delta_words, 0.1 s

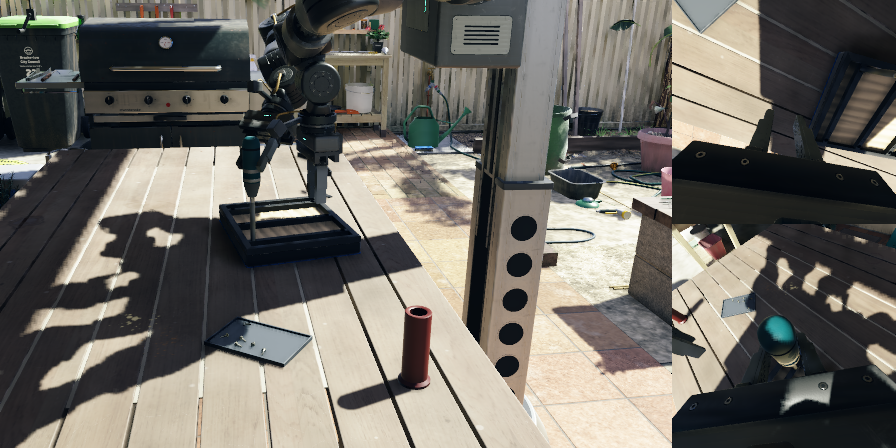R -166 335 1274, -32 63 -70, -91 -1 41, 36. L -30 362 1161, 0 100 0, -35 0 94, 28. Base. Camera 543, 1 34 94, 100 -2 0

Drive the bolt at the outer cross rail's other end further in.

R down 1 near 1 tipaway 0 close 36 L right 0 B500500500
